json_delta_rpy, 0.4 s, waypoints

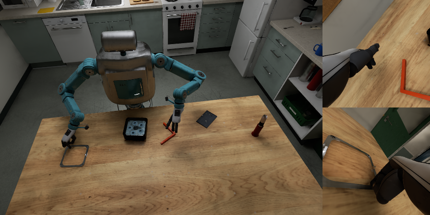R 461 -443 772, 21 -16 -96, 74 -61 27, 0, tips 21 44 81, 17 48 125, 6 44 74. L 479 289 901, 1 0 -100, -97 25 -1, 0, tips 64 -96 79, 23 -80 105, 5 -84 111. Base. Camera 1193 138 1902, -66 6 -75, 12 99 -3

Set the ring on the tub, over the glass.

{"right": {"position": {"x": -21.5, "y": -9.7, "z": -4.1}, "rotation": {"roll": 0.1, "pitch": 0.7, "yaw": -0.2}, "thumb": {"thumb_x": 0.1, "thumb_y": 0.1, "thumb_z": 0.0}, "index": {"index_x": -0.2, "index_y": -2.0, "index_z": -0.7}, "middle": {"middle_x": 0.0, "middle_y": 0.0, "middle_z": -0.3}}, "left": {"position": {"x": 0.0, "y": -0.3, "z": 0.2}, "rotation": {"roll": 0.1, "pitch": 0.0, "yaw": 0.0}, "thumb": {"thumb_x": 0.0, "thumb_y": 0.0, "thumb_z": -0.1}, "index": {"index_x": 0.0, "index_y": -0.2, "index_z": 0.0}, "middle": {"middle_x": 0.0, "middle_y": -0.2, "middle_z": 0.0}}, "base": {"forward": -0.1, "left": 0.1, "turn_left": 0.0}}
